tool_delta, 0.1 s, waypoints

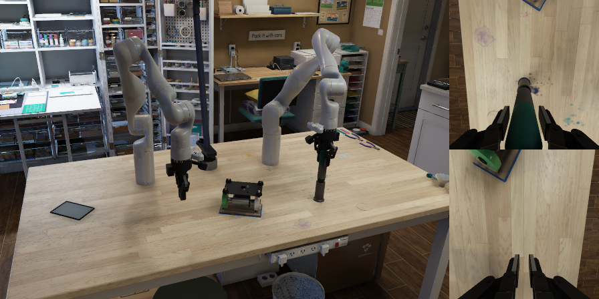R -148 730 1301, 0 100 -1, 36 0 -93, 15. L 426 694 1538, -1 100 -1, -37 0 93, 46. Camera 891, 0 39 92, 100 -1 0

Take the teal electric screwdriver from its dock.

R500500500500501500500 L499500500500500500500
